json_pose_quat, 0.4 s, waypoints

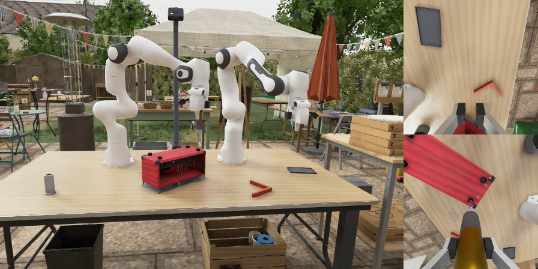R 369 97 1097, -1 -2 -100, -91 41 0, 34. L 452 580 1049, 0 0 -100, 100 -9 0, 14. Camera 1767 -82 1281, -97 14 -19, 13 99 2
{"right": {"position": [0.369, 0.097, 1.097], "rotation": [0.009, 0.545, -0.838, 0.007], "gripper": 0.034}, "left": {"position": [0.452, 0.580, 1.049], "rotation": [0.003, 0.737, 0.676, -0.001], "gripper": 0.014}}

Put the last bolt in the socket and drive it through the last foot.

{"right": {"position": [0.369, 0.098, 1.100], "rotation": [0.010, 0.546, -0.838, 0.007], "gripper": 0.024}}
